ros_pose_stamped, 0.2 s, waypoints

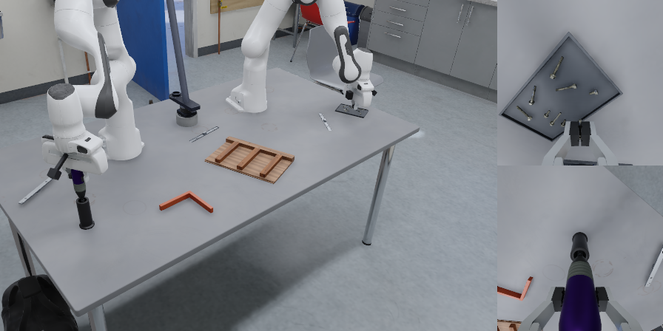R 400 -680 191, 0 0 -100, -86 -51 0, 35. L 422 707 42, 1 -3 -100, 92 -39 2, 2. Camera 1583 -1087 986, -61 58 -54, 67 74 4
right_pose: {position: {x: 0.3999, y: -0.6804, z: 0.1911}, orientation: {x: -0.870, y: 0.493, z: 0.001, w: 0.000}}
right_gripper: {position: 0.0352}
left_pose: {position: {x: 0.4222, y: 0.7073, z: 0.0423}, orientation: {x: 0.834, y: 0.552, z: -0.002, w: 0.014}}
left_gripper: {position: 0.0021}

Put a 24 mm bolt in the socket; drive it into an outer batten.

right_pose: {position: {x: 0.4010, y: -0.6809, z: 0.2211}, orientation: {x: -0.870, y: 0.493, z: 0.001, w: 0.003}}
right_gripper: {position: 0.0003}
left_pose: {position: {x: 0.4245, y: 0.6768, z: 0.0693}, orientation: {x: 0.820, y: 0.570, z: -0.009, w: 0.049}}
left_gripper: {position: 0.0027}
